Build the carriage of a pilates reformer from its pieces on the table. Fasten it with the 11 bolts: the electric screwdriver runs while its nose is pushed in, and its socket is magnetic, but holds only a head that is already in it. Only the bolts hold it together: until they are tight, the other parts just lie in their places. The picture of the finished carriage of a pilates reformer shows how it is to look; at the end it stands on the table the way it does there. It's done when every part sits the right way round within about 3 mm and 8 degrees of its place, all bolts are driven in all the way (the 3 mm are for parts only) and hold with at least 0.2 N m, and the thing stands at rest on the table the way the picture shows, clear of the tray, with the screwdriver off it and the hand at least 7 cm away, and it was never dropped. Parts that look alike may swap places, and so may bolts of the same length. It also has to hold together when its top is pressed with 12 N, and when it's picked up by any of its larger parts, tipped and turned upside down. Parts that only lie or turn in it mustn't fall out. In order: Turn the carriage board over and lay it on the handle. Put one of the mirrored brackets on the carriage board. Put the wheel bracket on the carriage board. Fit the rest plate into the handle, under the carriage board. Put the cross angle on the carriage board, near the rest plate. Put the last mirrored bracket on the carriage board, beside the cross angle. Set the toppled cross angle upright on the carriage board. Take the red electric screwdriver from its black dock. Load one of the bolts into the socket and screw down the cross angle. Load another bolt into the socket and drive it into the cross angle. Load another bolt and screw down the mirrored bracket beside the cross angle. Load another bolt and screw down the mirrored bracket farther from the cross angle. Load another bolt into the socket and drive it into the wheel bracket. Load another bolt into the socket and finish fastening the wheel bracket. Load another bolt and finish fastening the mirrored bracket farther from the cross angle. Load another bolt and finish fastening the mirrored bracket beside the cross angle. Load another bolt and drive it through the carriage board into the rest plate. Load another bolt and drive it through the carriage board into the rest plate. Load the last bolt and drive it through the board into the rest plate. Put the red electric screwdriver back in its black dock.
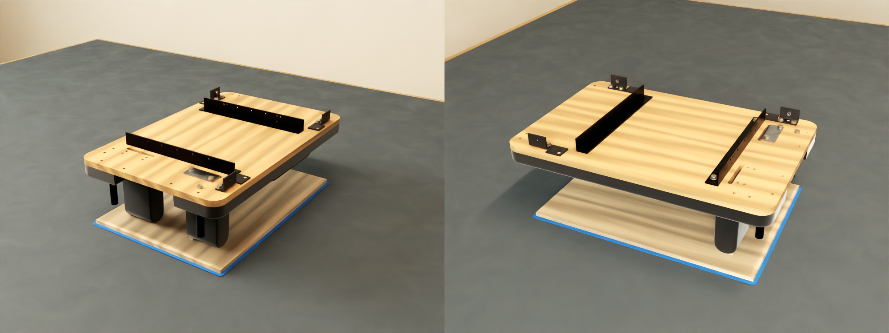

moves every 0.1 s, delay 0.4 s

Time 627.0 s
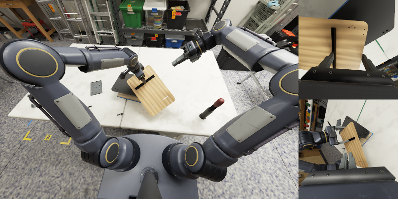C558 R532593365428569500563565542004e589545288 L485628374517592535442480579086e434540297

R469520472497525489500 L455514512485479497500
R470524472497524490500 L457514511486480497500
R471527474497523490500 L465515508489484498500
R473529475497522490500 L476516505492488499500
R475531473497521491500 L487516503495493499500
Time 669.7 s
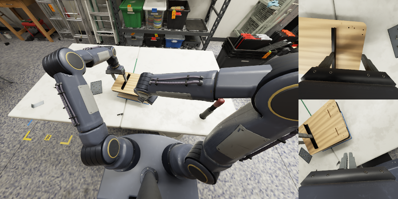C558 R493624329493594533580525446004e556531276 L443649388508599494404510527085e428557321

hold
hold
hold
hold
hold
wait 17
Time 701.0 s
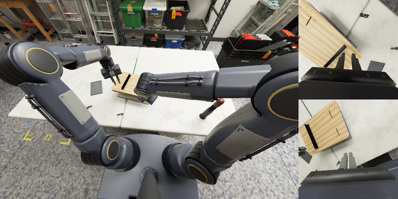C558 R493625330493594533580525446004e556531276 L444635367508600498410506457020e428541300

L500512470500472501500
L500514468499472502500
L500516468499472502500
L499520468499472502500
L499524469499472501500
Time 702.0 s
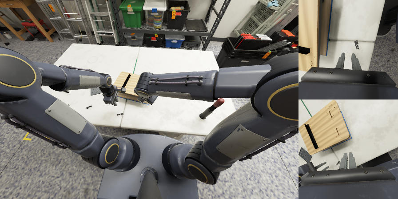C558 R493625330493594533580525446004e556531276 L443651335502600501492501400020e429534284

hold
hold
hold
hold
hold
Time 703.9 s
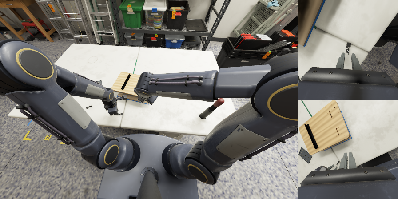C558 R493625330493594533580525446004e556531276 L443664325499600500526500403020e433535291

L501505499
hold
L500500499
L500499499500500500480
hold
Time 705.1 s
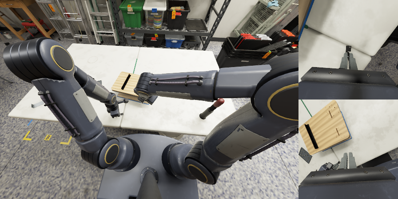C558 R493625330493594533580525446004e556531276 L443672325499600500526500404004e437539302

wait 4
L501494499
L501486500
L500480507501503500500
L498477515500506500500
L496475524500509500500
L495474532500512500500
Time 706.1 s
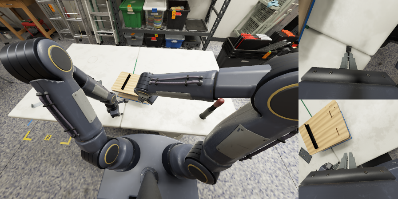C558 R493625330493594533580525446004e556531276 L443671324499600500526500404004e437539301

L494475537500514500500
L494475539500515500500
L495476539500515500500
L495476539501515500500
L494477538501515500500
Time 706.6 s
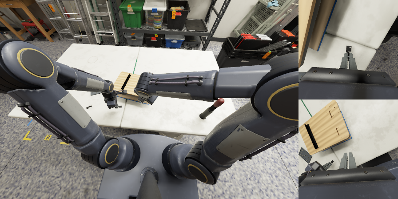C558 R493625330493594533580525446004e556531276 L441658337499600500511500401004e432536292

L493479537500514500500
L494487530500512500500
L496496522501509501500
L498503512501505501500
L500508505500502500500
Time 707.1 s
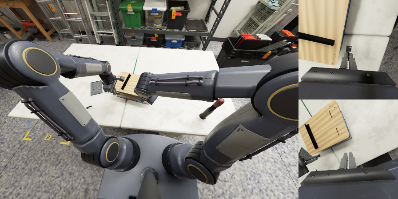C558 R493625330493594533580525446004e556531276 L438646357500600500483500401004e430538296

L501507501
hold
hold
hold
hold
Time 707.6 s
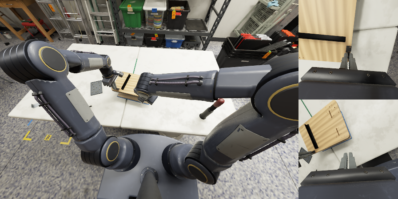C558 R493625330493594533580525446004e556531276 L436646366500600500472500404004e431541303

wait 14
L501501500501500501500
L501502500
L501503500
L500503499
L500503499
L501502499
L501502499
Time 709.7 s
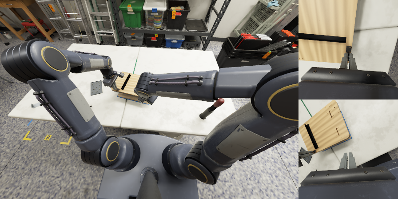C558 R493625330493594533580525446004e556531276 L436647366499600501472501404004e431541303

hold
hold
hold
L501500499500500500515
L501500499500500500510
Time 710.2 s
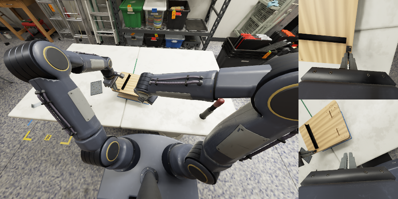C558 R493625330493594533580525446004e556531276 L436649367499600501472501404004e431542304

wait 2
L500499499500500500512
L500494499
L501488499500500500521
L501482499e496497492
L501479500
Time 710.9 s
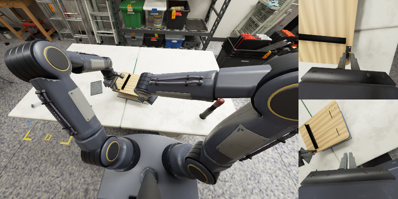C558 R493625330493594533580525446004e556531276 L437649367499600501472501404014e431542304

L500479500
L502482499
L501488499
hold
hold
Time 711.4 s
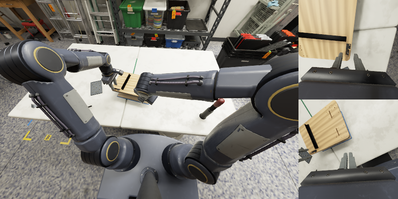C558 R493624329493594533580525446004e556531276 L436643367499600501472501404035e430540301

hold
hold
hold
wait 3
L501499499
hold
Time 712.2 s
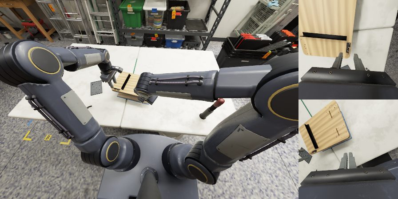C558 R493624330493594533580525446004e556531276 L437638367499600501472500404035e430539299

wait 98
L499499498500501500497
L494497496500507500507
L489495494500514500490
L484494492500520500495
L482493491500524500491
L482492490500526500500
L482492490500527500488
L481495490500527500500
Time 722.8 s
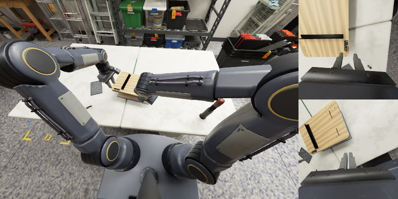C558 R493624330493594533580525446004e556531276 L434637365499600501463500407032e429539297

L481497490500528500500
L481500490500527500500
L479503489500527501500
L479506489500527501500
L479508489500527500500
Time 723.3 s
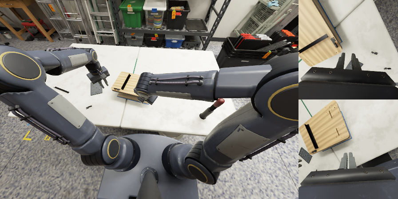C558 R493624330493594533580525446004e556531276 L423634360500600501421501438020e424538291

L479508490500527500500
L479508490500528500500
L481509490500528500500
L482511488500527500500
L482512489500527501500
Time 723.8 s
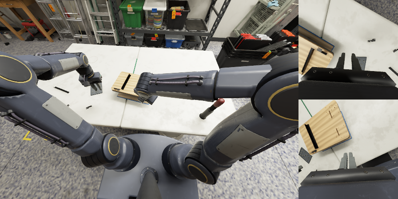C558 R493624330493594533580525446004e556531276 L412637355500600501401500483020e420538288

L481513490500527501500
L481516490499527500500
L481520489500527500500
L481523488500527500500
L482523488500527500500
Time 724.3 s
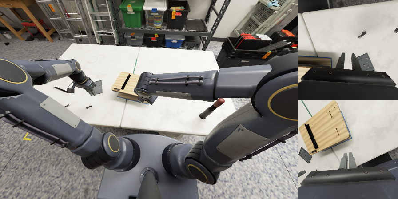C558 R494628327493594533581525446004e557535274 L401646347500600501406500533020e417543284

L482524489500527500500
L483523490500525501500
L486520492500521501500
L490514494500516500500
L494506496501509500500
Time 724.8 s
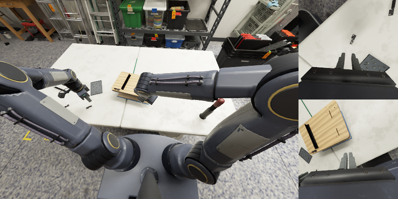C558 R494628327493594533581525446004e557535274 L392657342501600500429501571020e411547286

hold
hold
L501499500500500500500
hold
hold
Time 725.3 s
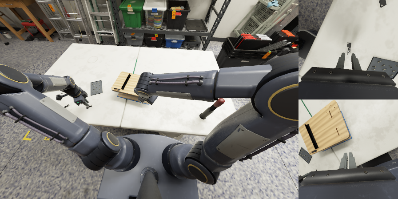C558 R494628327493594533581525446004e557535274 L385666339501600500457501590020e406551288

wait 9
L501502499
L501509499
L501515499
L500518499
L500516498500499501500
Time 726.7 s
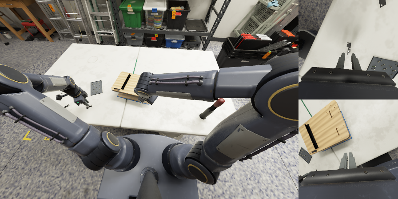C558 R494628327493594533581525446004e557535274 L385666339501600500457501590020e406551288

L500511498
L500506499
hold
hold
L501499499500500500480
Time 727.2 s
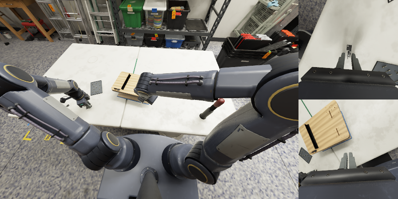C558 R494628327493594533581525446004e557535274 L385675339500600499456501590020e404555292

hold
hold
hold
hold
hold
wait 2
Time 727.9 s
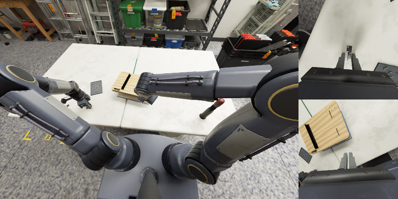C558 R494628327493594533581525446004e557535274 L385676339500600499456501590018e403556293

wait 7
L501494500
L502485500500499500500
L505477503500495500500
L509473508500490500500
L514472515500484500500
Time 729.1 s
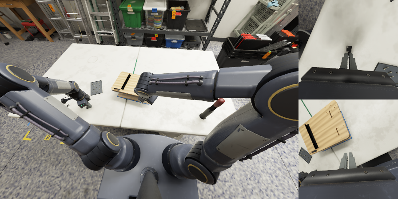C558 R494628327493594533581525446004e557535274 L385676339500600499456501590004e403556293

L520474520500479500500
L525474525500476500500
L527474527500474500500
L527475526500473500500
L527476526500472500500
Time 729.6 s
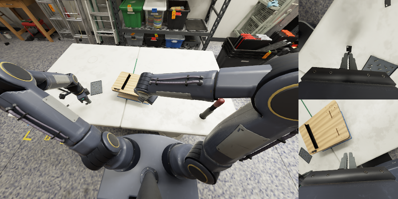C558 R494628327493594533581525446004e557535274 L389663344500600500441501581004e408551290

L527479525500473500500
L527481525500473500500
L526485524500473500500
L526488525500473500500
L525491525500473500500
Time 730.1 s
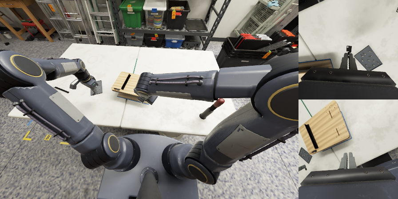C558 R493624330493594533580525446004e556531276 L403647361501600500410501544004e415544297

L524491527501473500500
L524490528501473500500
L525490527500473500500
L526491526500473500500e514510520
L526493527500472500500
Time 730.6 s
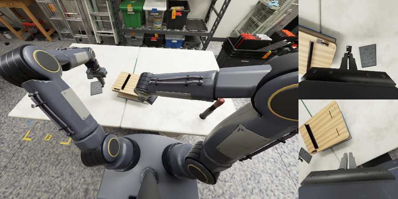C558 R493624330493594533580525446004e556531276 L417640375501600500400501495004e422545304

L526497526500472500500
L526501524501474500500
L526504524501473501500
L524505524500473500500
L525506525500473500500
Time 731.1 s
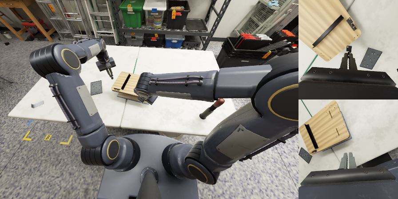C558 R493624329493594533580525446004e556531276 L429637389501600500415500447004e430550315

L524507525501475500500
L521510522501477500500
L515512517500482500500
L510513510500489500500
L506513504500494500500
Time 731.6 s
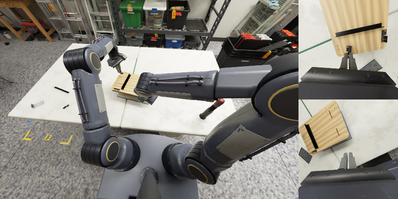C558 R494625329493594533581525447004e558532276 L442640401500600500451500413004e442560324

L502508500
L500503499
hold
hold
hold
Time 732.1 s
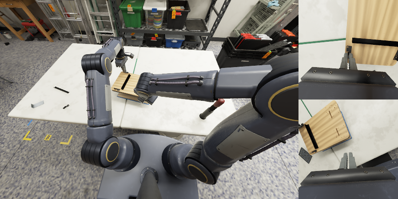C558 R494625328493594533581525447004e558532276 L448647408500600500474500404004e448569332

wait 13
L501500499
L501501500
L501501500
L501502500
L501502499
L501502498
L500501498
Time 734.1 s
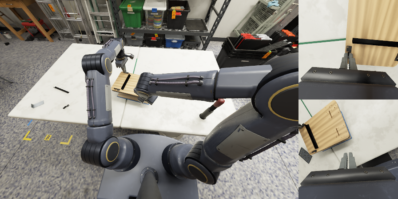C558 R494625329493594533581525447004e558532276 L448648408500600500474500404004e448570332

hold
hold
hold
hold
L501500499500500500514
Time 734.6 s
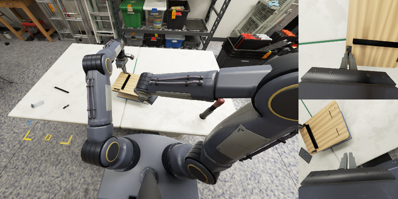C558 R494625329493594533581525447004e558532276 L448649408500600500474500404004e448570332

L501500499500500500510
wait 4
L500495499500500500510
L500490499
L501484499501500500521
L502479499
L501478499500500501516
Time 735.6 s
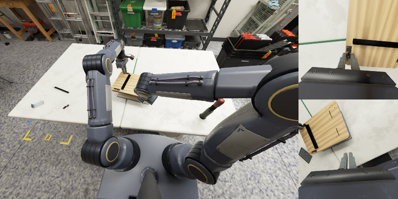C558 R494625329493594533581525447004e558532276 L449650408500600500474500404014e448570332

L499480499
L499487499
hold
hold
hold
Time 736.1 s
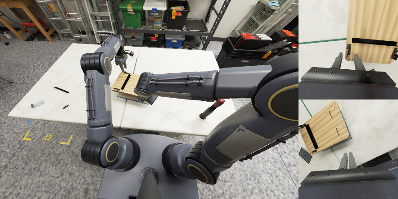C558 R494625329493594533581525447004e558532276 L449642408500600500474501404035e448568331

hold
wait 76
B500501500
B500508500
B500520500
B500534500
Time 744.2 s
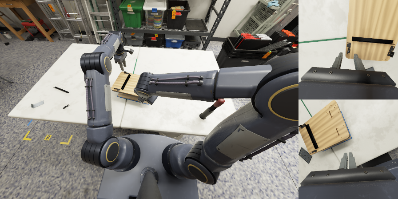C558 R494625329493594533581525447004e558532276 L449638408500600500474500404035e448567331

L497500499 B500547500
B500556500
B500560500
B500560500
B500557500
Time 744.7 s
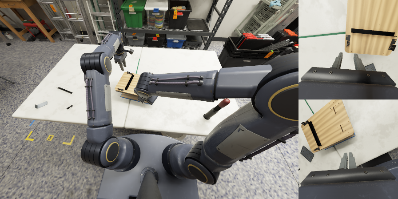C559 R489626325493594533581525447004e555533271 L445639405499600500473500404035e446568327

B500550500
B500539500
B500526500
B500511500
hold
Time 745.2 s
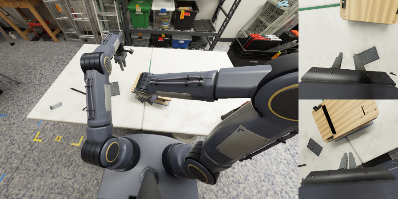C559 R490626330494594533580525445004e553532276 L447639411500600500471500404035e445568333

hold
hold
hold
hold
hold
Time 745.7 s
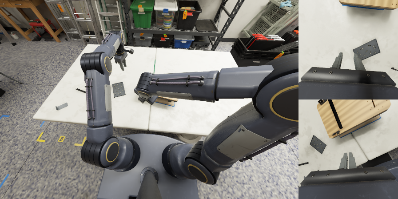C559 R496627326493594533581525446004e559533273 L451639407500600500472500404035e450568329

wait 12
L496500496
L486502491500502500500
L475504485500504500503
L466506480500505500500
L460507477500506500500
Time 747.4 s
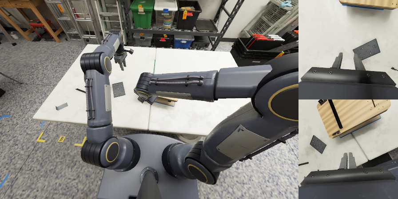C558 R490628328493594533581525446004e554534275 L446641409500600500472500404035e445570331

L459508476500507500500
L459508474500507500494
L461507475500507500500
L461506475500506500493
L460507475500506500500
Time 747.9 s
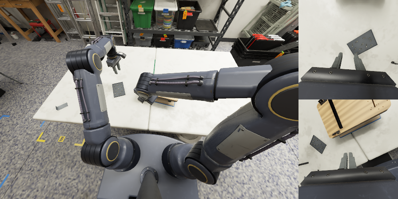C558 R494623329494594533580525445004e556529274 L437639402500600500464500407038e440558327

L459508475500507500500
L459508477500507501500
L458508477500507501500
L460506476500506500503
L460506475500506500497
